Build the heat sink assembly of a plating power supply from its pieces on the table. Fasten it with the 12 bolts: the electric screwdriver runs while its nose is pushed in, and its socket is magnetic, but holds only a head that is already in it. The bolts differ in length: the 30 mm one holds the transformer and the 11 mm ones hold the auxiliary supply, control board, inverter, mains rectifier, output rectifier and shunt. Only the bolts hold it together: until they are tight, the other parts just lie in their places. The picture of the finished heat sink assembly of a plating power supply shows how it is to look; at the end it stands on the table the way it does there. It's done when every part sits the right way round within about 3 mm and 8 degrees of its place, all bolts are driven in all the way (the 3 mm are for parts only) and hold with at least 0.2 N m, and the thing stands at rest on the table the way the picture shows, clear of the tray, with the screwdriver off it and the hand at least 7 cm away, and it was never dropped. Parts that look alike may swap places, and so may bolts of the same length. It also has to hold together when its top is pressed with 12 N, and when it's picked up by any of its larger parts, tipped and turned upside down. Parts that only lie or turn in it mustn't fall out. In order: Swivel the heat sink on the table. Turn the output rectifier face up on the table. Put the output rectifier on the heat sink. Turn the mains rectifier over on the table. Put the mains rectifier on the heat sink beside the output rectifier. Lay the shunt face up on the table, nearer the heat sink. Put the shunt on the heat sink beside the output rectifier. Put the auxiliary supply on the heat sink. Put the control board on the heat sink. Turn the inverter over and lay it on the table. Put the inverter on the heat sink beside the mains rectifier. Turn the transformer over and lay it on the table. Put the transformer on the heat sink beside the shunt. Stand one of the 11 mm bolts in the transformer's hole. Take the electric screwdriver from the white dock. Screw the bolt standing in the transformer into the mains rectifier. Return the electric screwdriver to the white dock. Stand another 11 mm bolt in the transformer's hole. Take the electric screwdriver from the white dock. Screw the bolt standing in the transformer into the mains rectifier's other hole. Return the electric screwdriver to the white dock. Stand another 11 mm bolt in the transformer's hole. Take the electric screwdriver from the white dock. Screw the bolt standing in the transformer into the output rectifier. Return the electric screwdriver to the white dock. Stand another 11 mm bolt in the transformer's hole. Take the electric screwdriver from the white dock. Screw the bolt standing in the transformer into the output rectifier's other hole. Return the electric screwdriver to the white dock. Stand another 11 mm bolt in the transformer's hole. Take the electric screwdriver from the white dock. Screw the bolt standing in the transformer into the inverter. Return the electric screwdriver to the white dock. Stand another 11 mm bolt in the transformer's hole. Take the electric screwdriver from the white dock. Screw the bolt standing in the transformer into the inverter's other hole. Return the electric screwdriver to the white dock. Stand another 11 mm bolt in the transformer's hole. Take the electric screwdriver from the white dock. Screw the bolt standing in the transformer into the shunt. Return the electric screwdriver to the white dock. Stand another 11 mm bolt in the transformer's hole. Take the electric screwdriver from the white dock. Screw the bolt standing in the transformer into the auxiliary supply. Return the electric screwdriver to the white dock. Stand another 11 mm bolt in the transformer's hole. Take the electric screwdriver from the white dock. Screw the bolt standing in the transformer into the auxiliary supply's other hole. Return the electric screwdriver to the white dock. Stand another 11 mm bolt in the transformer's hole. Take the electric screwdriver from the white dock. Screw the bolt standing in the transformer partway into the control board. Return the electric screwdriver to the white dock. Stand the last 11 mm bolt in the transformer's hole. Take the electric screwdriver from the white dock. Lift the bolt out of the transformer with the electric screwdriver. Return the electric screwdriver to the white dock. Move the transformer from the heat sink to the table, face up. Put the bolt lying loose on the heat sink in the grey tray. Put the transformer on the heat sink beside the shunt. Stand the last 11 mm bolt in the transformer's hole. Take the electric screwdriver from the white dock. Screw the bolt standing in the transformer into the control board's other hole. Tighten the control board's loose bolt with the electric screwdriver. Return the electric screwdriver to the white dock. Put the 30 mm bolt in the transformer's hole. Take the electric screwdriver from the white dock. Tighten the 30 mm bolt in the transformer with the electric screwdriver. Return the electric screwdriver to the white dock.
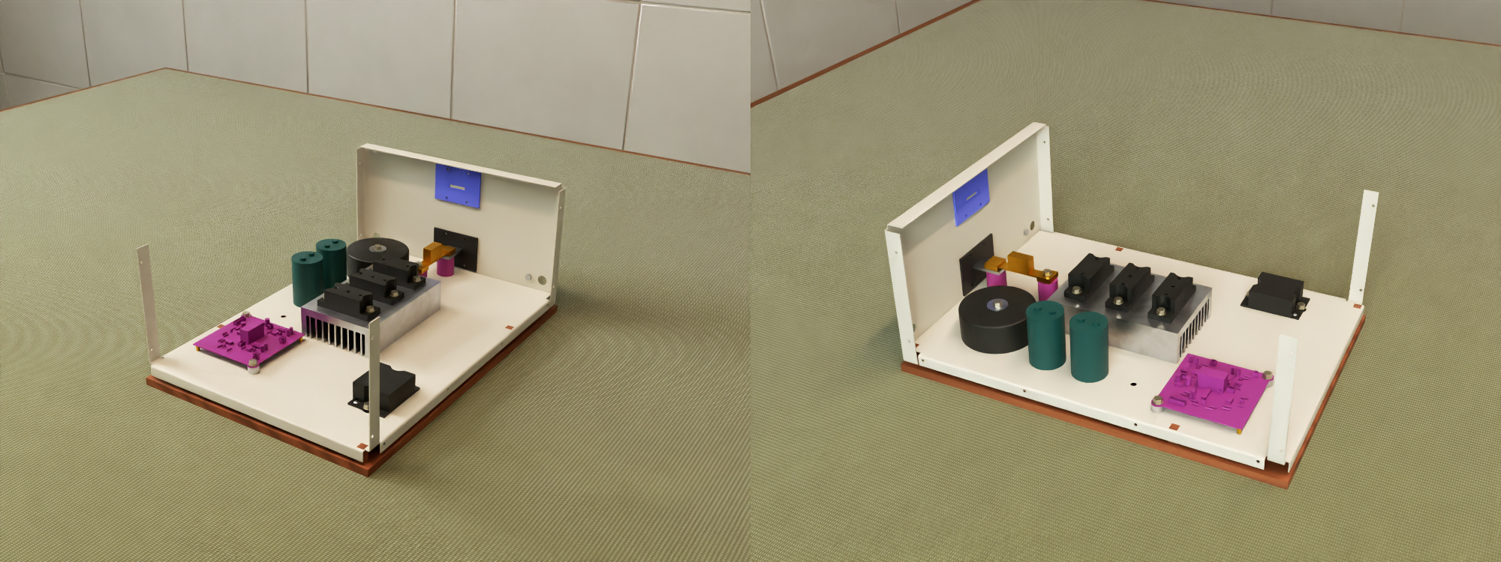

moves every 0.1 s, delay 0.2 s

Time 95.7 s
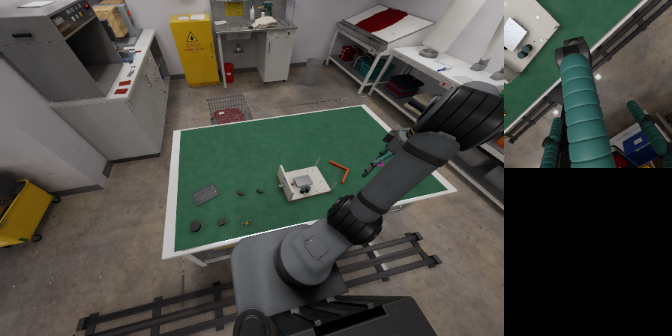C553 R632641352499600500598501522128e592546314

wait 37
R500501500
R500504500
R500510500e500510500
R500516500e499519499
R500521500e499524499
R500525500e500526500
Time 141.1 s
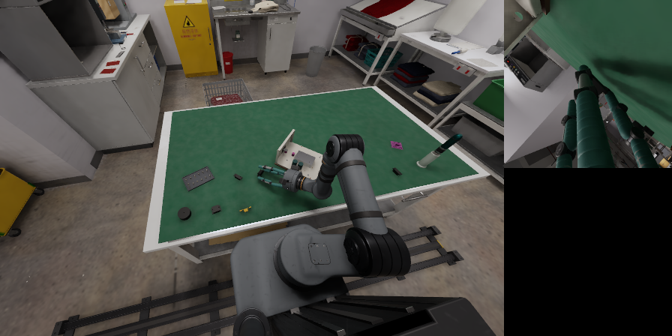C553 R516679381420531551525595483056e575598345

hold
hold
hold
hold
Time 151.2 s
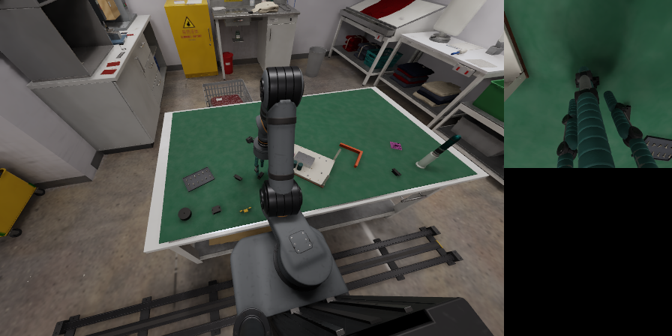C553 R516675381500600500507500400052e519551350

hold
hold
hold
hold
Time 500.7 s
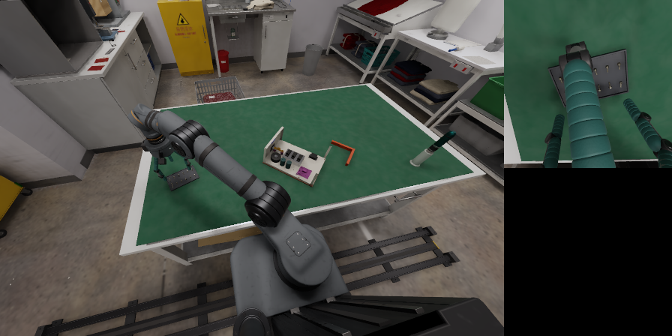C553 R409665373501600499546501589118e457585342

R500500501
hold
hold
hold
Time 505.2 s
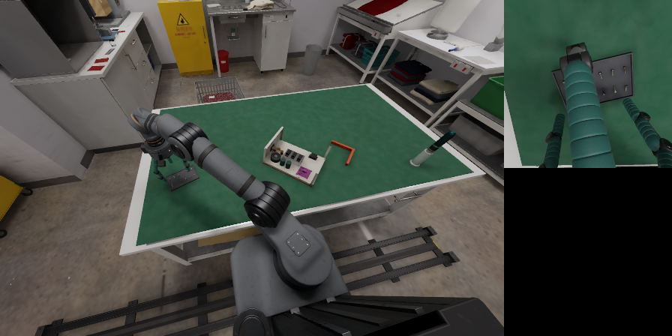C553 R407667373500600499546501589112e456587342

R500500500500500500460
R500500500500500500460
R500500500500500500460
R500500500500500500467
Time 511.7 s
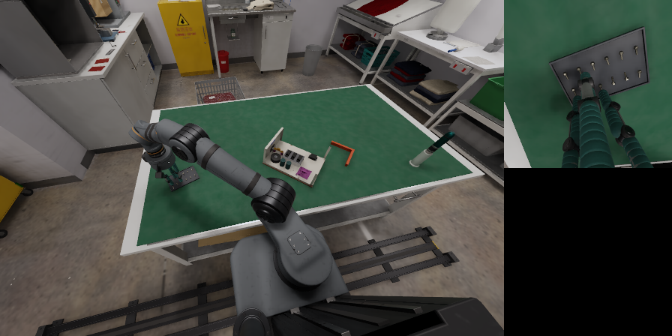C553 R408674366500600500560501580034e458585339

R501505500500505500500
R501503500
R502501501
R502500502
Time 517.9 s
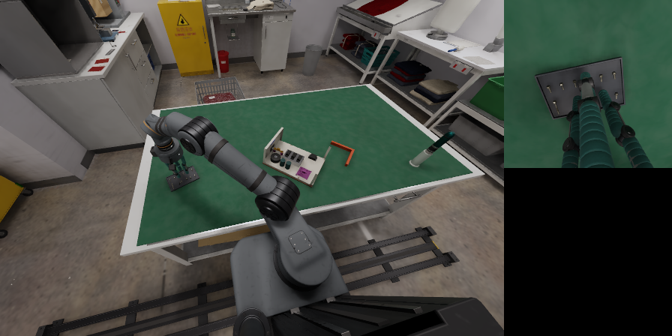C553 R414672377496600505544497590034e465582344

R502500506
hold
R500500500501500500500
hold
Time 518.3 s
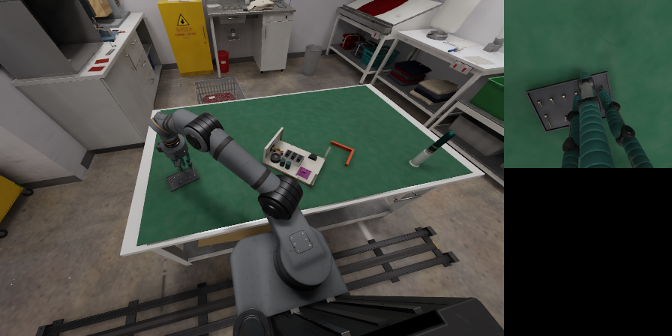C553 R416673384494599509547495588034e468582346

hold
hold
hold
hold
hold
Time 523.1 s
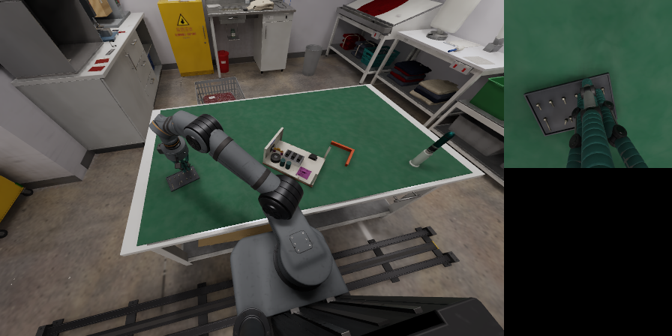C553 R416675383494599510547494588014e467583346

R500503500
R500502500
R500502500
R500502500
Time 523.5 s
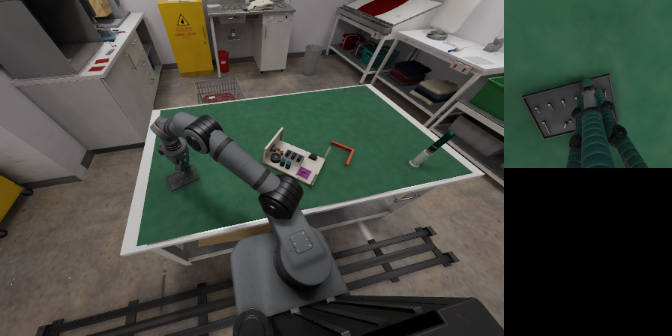C553 R416677383494599510548494588014e467584346

R500502500
R500502500
R500503500
R500500500
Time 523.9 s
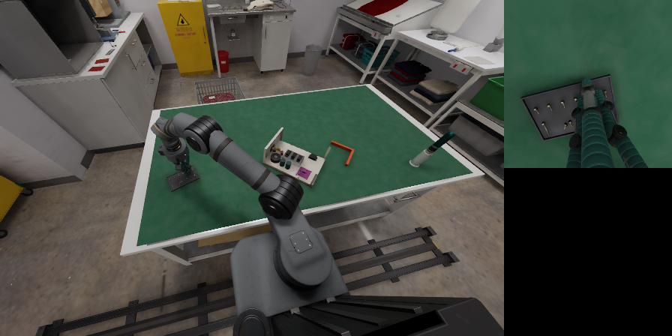C553 R416678383494599510548494588014e467584346

hold
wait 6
R500500500500500500493
hold
hold
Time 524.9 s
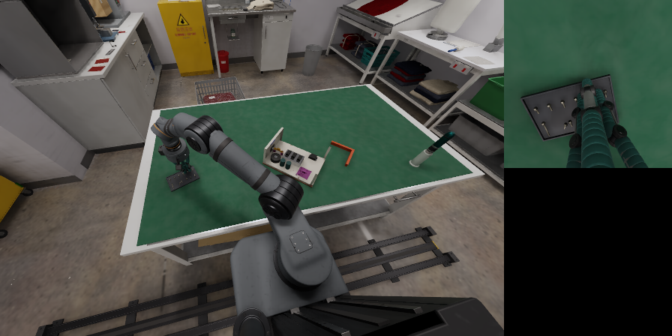C553 R416678383494599510548494588014e467584346

hold
hold
hold
hold
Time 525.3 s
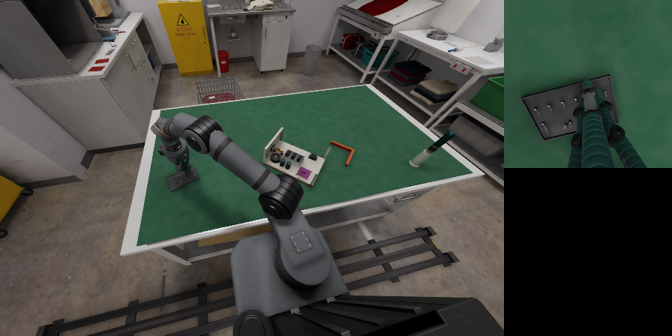C553 R416678383494599510548494588009e467584346

hold
hold
hold
hold
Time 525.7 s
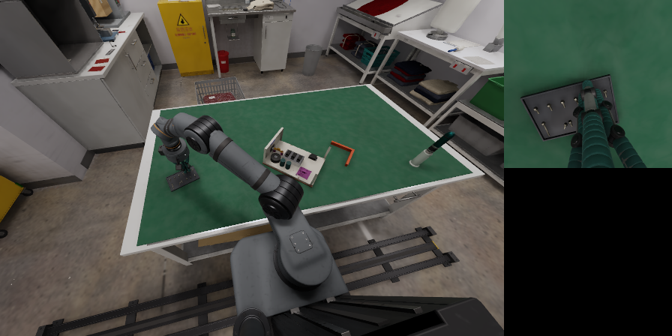C553 R416678383494599510548494588008e467584346

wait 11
R500499500
R501496500
R502491500500502501500
R503484499499508501500
R506476497498515501500
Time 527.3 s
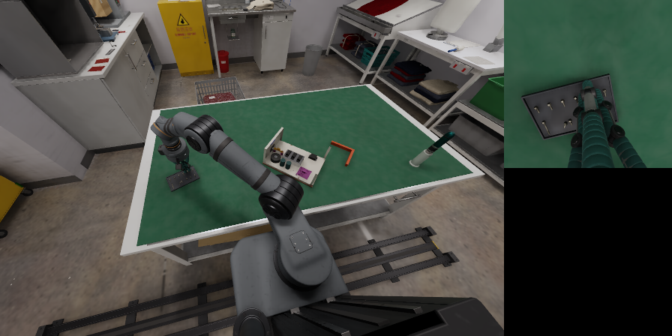C553 R416676383494599510548494587008e467583346

R509469496498523502500
R514463495498531503500
R516459495498536504500
R517458495497538504500
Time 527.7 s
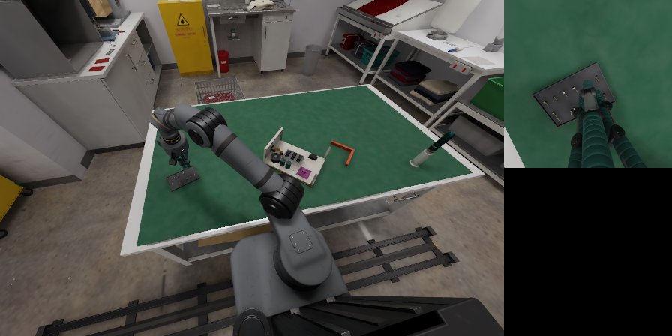C553 R419667382494599509566497575008e471576345

R516460494497537503500
R515464495497534502500
R512470496498528502500
R509480497498520501500
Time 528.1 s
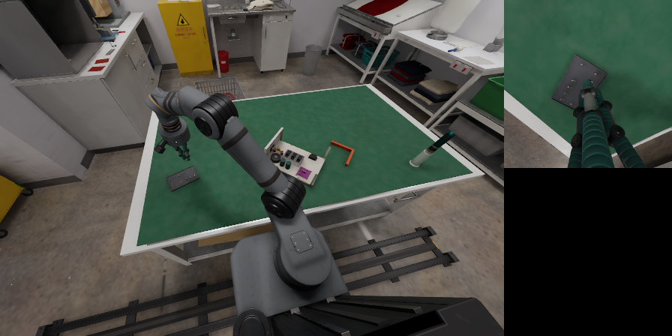C553 R426647380493599510597505522008e479564341

R505489498499512500500
R502495500
hold
hold
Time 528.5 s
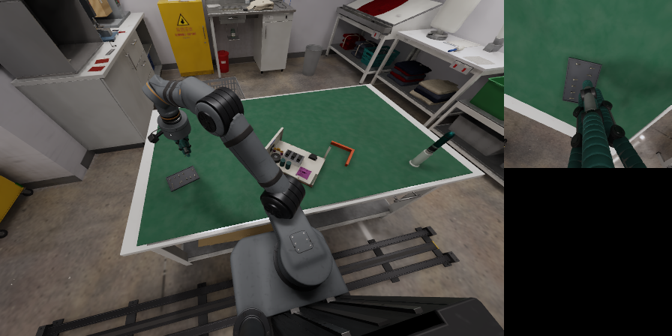C553 R430639379493599510600507496008e483559339

hold
hold
B500496500
B500487500
B500476500
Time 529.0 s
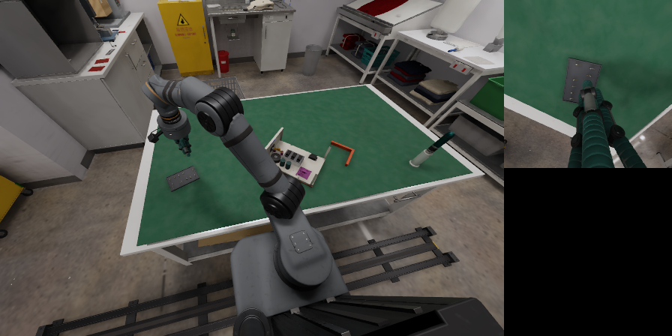C553 R430639379494599510600507496008e483559339

B500467500
B499458500
R500500500500500501500 B499451500
B500444500
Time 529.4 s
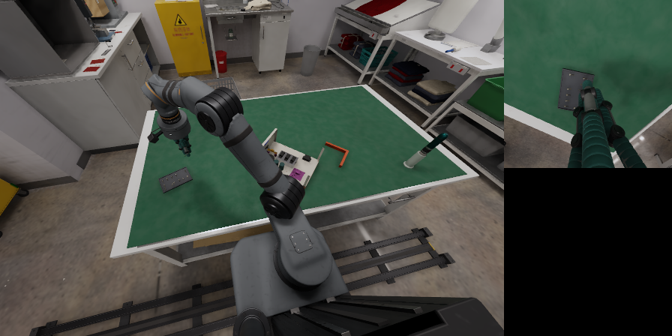C553 R430639379494599510600506496008e481559338

B500439500
B500436500
B500434500
B499433500
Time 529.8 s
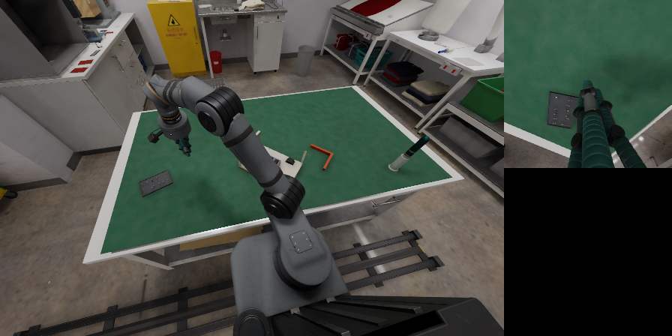C553 R430639379493599510600507496008e480559338

B499434500
B500436500
B500440500
B500445500
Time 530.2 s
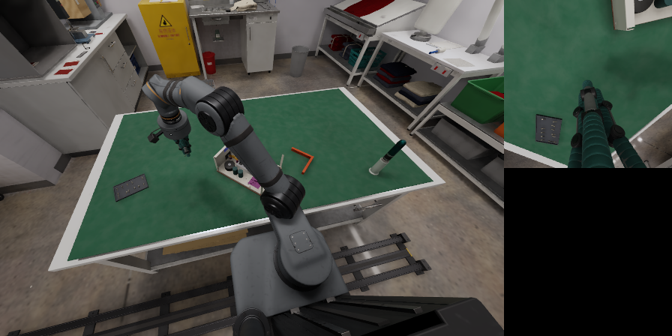C553 R430638379493599510600507496008e479559338

B500452500
B500460500
B500468500
B500477500
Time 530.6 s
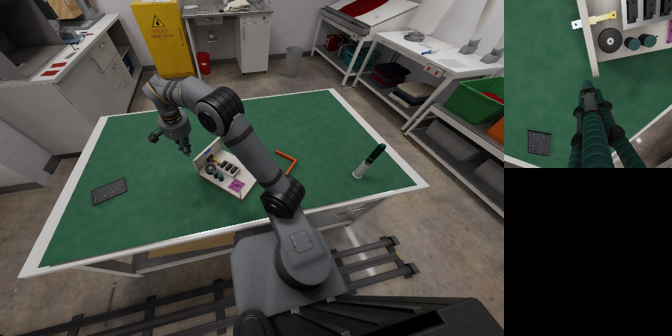C553 R430639379493599510600507496008e483559338

B500487500
hold
hold
hold
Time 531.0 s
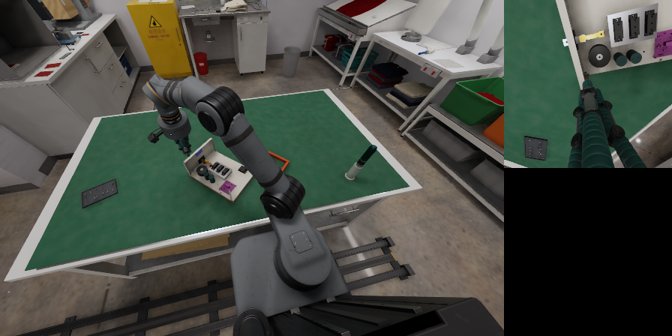C553 R430639379493599510600508496008e483559338

hold
hold
hold
hold
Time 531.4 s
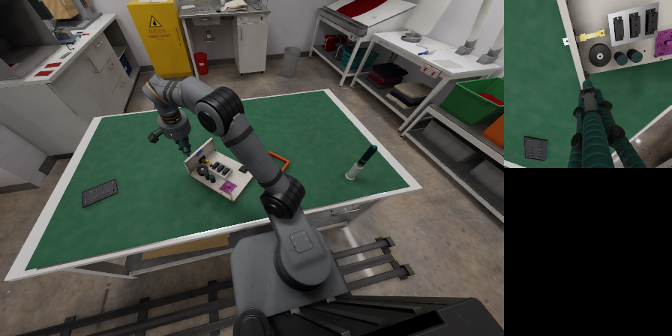C553 R430639379493599510600507496008e483559338

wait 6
R502500498502500498500
R503500495506500495500
R504500491513501489500
R506500490520502483500
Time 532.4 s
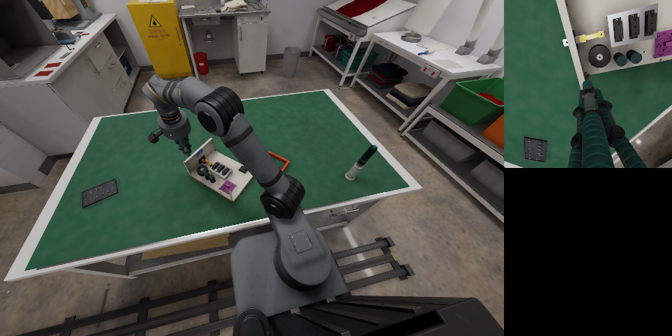C553 R430639379494599511600506496008e483559338

R506499491527502478500
R506498495531502475500
R507500500530502477500
R508505504526502480500
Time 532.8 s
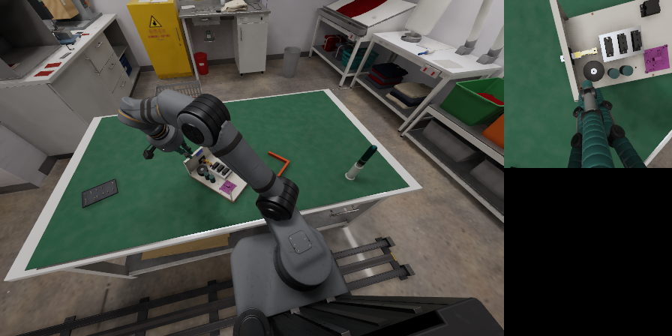C553 R433639375517591538599485493008e474558326

R509513507519502485500
R508522508512501491500
R507528507506500495500
R506531506503500497500
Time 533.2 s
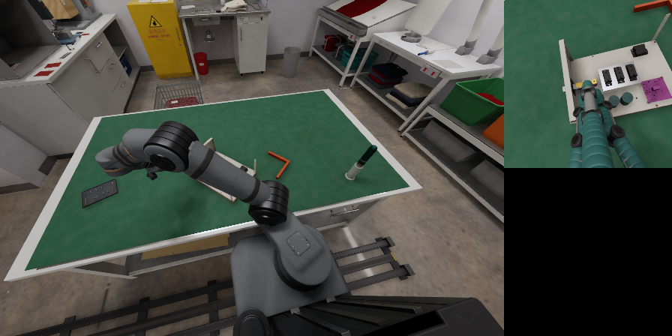C553 R436641376541563566590462480008e458568317

R504531505
R503528504501500499500
R503521503501500499500
R502513502
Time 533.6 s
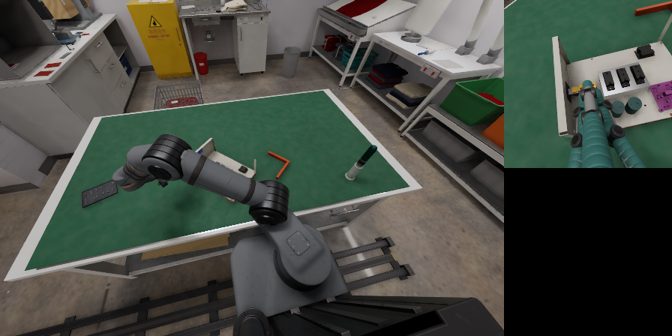C553 R439654379545556570588459477008e452578318

R501506501
R500502500
hold
hold
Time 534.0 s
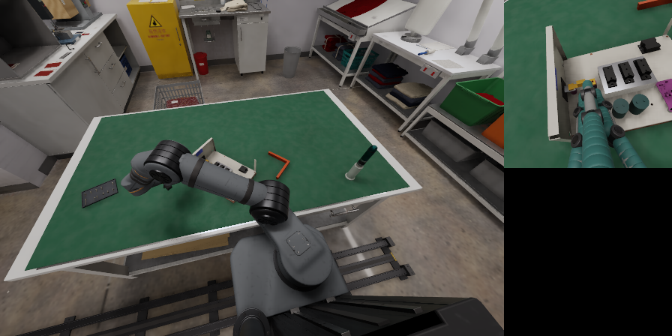C553 R440661380545555571588458476008e450582319

hold
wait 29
R500500500501500500500
R500501499502500499500
R499502499503500498500
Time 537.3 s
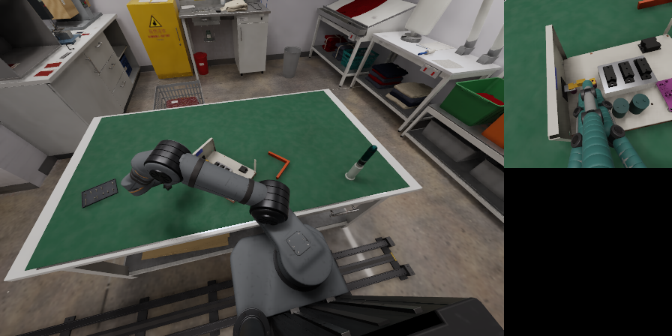C553 R440661380545555571588458476008e450582319

R498502499504500497500
R498503499505500497500
R498503499506500497500
R498504499506499496500
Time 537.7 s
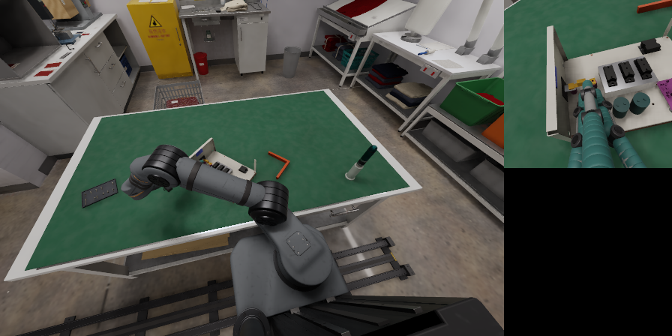C553 R439662380547550573586456474008e448585318

R498504499506499496500
R499503499506500497500
R499503498505500497500
R499504498505500497500
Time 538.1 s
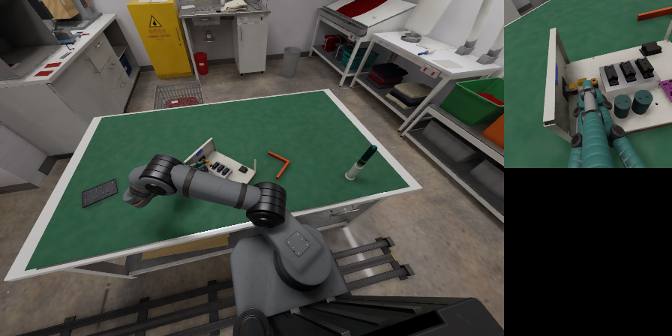C553 R438663379549540577584454471008e444591315

R498504499504499497500
R499504500
R500503500501500500500
hold
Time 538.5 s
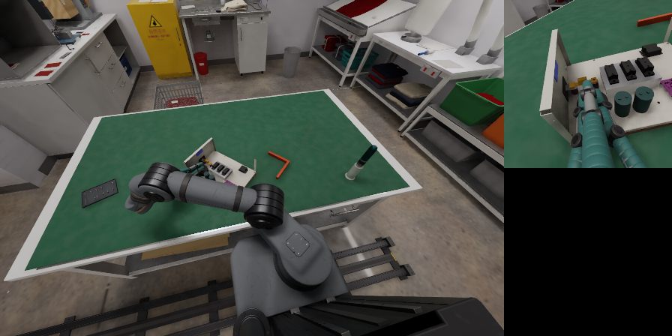C553 R438665379550533580582453468008e441597313

hold
R500501500
hold
R500501500
R500501500
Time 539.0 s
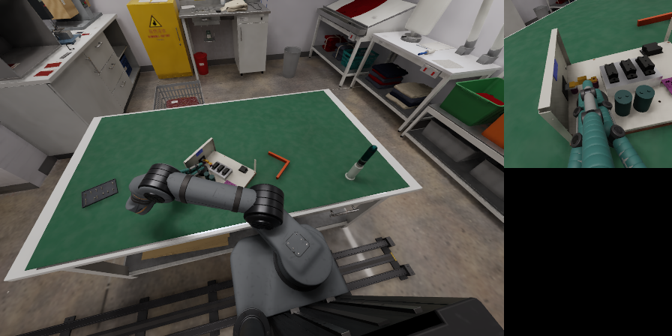C553 R438665379550533580582453468008e441598313

R500502500
hold
R500501500
R500501500
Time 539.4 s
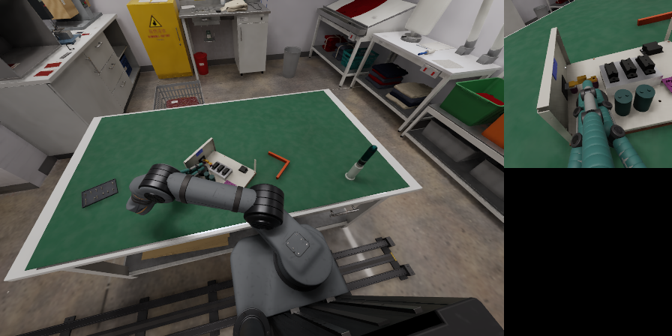C553 R438666379550533580582453468008e440599313

hold
R500501500
hold
hold
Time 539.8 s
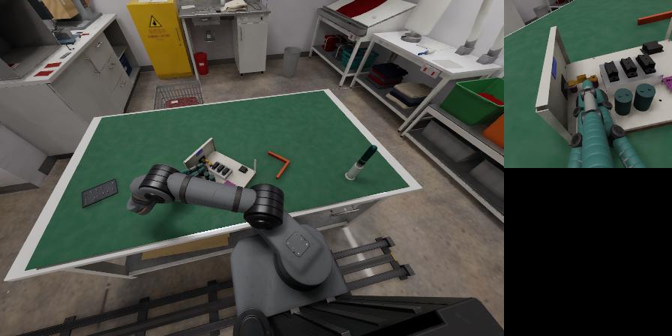C553 R438666379550533580582453468008e440599313

hold
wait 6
R500500500500500500505
hold
hold
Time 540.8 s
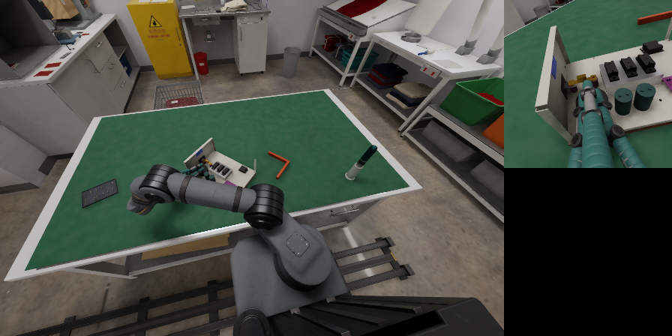C553 R438667379550533580582453468008e440599313

hold
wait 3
R499500499
R499499499
R499497499
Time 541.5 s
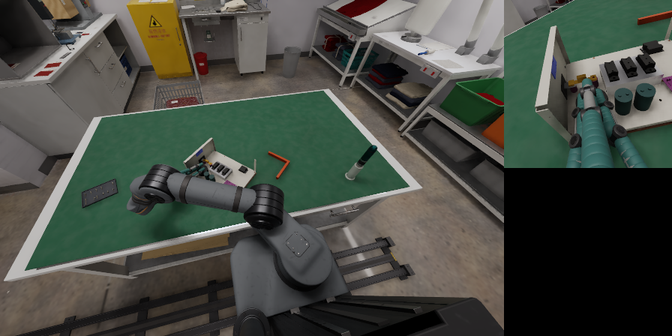C553 R438667379550533580582453468013e440599313

R499495498500500500506
R499491496
R500486495499500500540
R507483496496500502540
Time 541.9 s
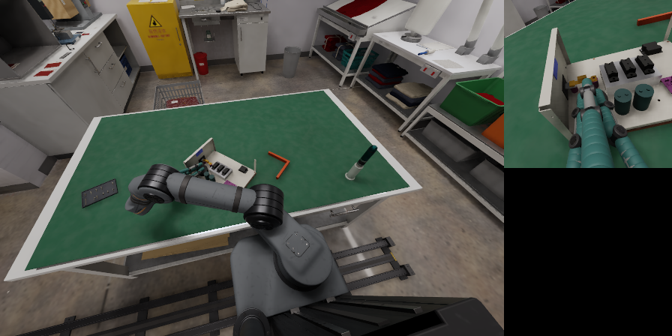C553 R438665378550533580582453468014e440598313

R518482498493500504540
R531484499490501506540
R541487499486501508538
R547489499483501510500
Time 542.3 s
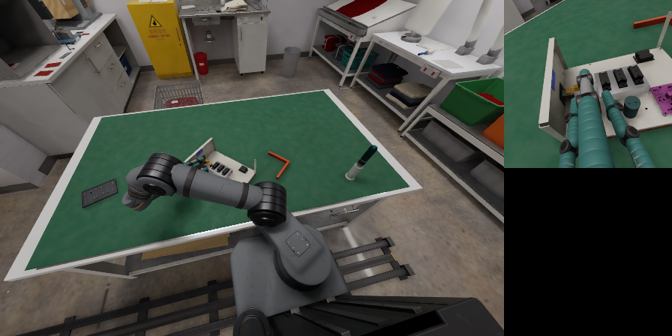C553 R443658376548541578585455472048e446587313

R550490499482501511500
R551490499482501511500
R551490499482501510500
R551490499482501510500
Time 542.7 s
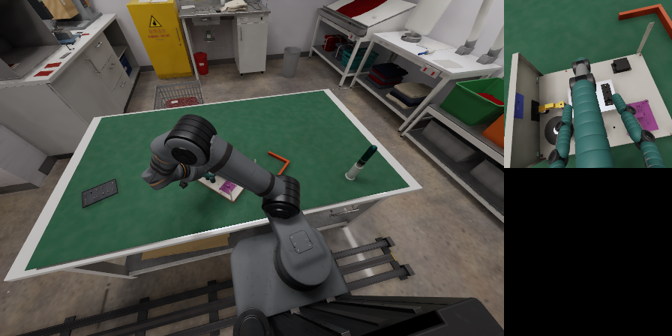C553 R463653376539565565591462482083e469564319

R550490500482502510500
R550489500482501510500
R550489499482501510500
R550488499484501510500
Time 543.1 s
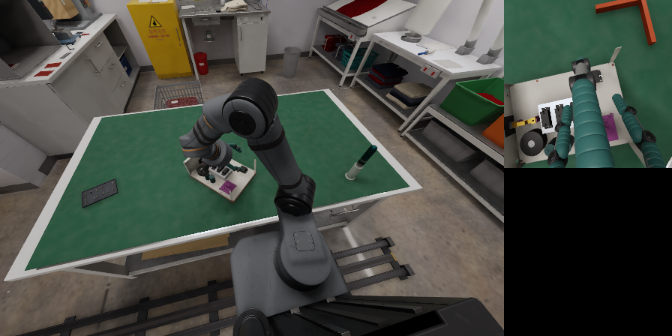C553 R485648375528585545596474490082e501548325

R549488499486501508500
R549489500489500506500
R550489500491500505500
R550489500493501503500
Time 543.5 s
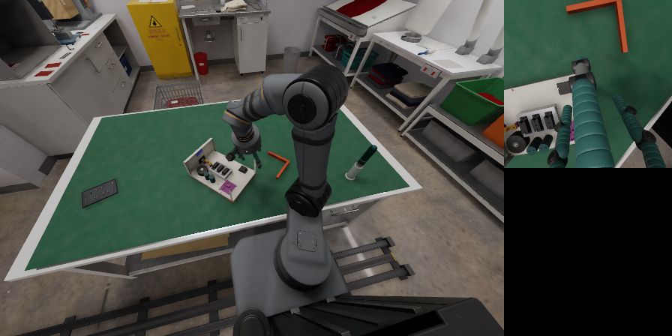C553 R507643375515596525599486495082e530541323

R550488500494501503500
R550489500494500502500
R551489501495500502500
R551489501495500502500
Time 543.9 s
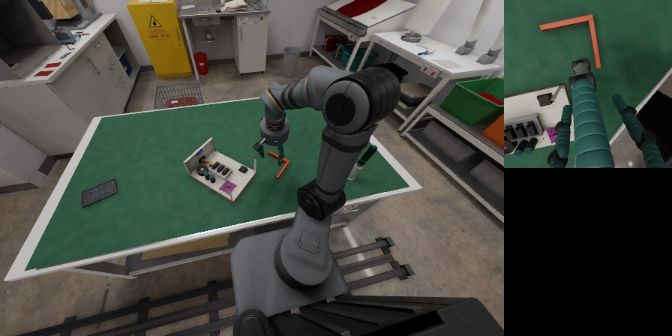C553 R529638375508599515600492496082e547540318

R550489500495500503500
R550489500495500503500
R550489501495500502500
R550489501495500502500
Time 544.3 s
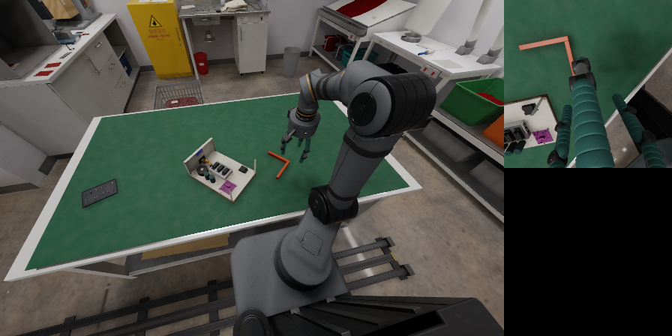C553 R550633375503600507600497496082e557540315

R550489501496500501500
R550488501497500501500
R550488500
R550489500
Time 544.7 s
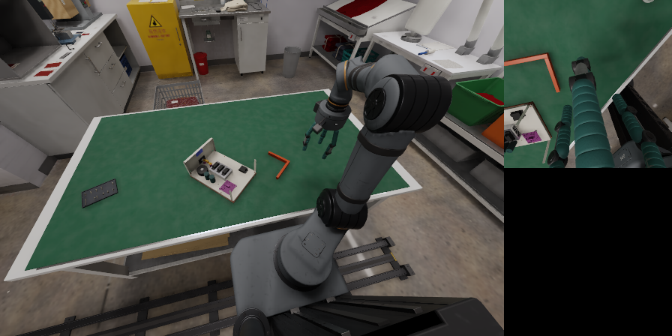C553 R570629375499600501600501497082e566541317

R550489500e523506504
R550489501
R551489501
R551488501
